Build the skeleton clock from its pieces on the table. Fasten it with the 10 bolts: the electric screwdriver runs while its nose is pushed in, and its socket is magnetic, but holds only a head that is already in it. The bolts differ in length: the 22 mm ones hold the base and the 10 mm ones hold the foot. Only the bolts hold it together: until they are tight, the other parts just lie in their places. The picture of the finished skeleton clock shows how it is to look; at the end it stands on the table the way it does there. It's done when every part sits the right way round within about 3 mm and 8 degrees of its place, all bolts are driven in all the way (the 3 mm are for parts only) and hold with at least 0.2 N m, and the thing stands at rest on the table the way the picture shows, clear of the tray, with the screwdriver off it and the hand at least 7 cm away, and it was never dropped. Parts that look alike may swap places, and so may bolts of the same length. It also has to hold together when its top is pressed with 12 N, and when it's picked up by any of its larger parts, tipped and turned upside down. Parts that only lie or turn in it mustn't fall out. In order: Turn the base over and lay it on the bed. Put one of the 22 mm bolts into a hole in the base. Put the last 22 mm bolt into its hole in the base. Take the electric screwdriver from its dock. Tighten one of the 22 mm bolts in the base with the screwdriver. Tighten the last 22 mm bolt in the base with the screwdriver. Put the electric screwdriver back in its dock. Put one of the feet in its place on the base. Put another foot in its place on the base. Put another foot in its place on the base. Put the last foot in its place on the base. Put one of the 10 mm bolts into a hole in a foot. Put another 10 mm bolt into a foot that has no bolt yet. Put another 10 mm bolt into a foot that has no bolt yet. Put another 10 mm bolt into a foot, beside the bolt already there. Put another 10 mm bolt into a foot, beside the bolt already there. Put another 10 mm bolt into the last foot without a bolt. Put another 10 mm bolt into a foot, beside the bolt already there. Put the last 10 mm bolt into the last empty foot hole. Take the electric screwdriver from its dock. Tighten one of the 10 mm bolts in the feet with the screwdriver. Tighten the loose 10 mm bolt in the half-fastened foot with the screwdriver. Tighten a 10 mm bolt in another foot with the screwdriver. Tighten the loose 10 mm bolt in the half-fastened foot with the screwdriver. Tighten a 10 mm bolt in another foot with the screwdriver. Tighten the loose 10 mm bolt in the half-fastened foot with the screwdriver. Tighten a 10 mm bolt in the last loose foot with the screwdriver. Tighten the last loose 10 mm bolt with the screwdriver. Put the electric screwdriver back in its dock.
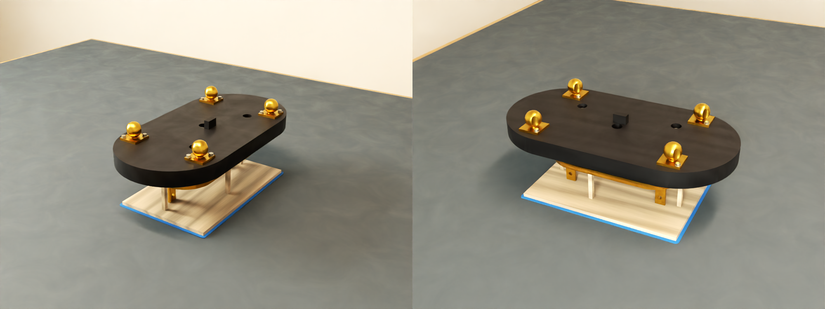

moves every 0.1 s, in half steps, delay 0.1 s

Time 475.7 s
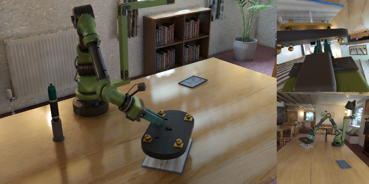C524 R518651516581557510488500599013e448560557

R500480500501492494517
R500474502502486489500
R498474502505480483500
R498482502506474477500e477530456
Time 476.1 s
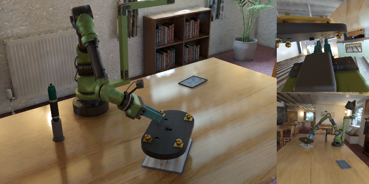C524 R518646516584552517480500598013e447560556

R498490502508472476500
R498498502508474478500
R500506500506476480500
R500512500505482485500
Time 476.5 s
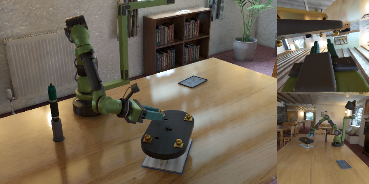C524 R517645517586536537461499592030e443568546

R498512500502490491500
hold
R500502500
hold
